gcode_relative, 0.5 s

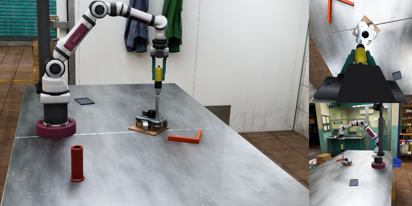R 460 25 992, 1 1 -100, -96 26 0, 33. Camera -17 -1705 1391, 25 93 -28, 97 -25 4

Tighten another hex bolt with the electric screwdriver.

G91 G1 X0.7 Y0.4 Z-1.4 A0.0 B0.0 C0.0 S0.0
